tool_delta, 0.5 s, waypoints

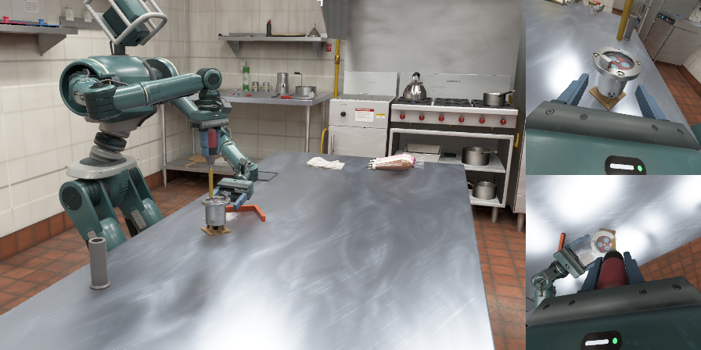R -148 294 1494, 2 100 -2, -61 0 -79, 36. L -120 477 1573, -38 28 -88, -92 -1 39, 84. Base. Camera 553, 0 24 97, 100 -1 0

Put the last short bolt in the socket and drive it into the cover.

R500500501500500500464 L500501552500498500500 B500500500
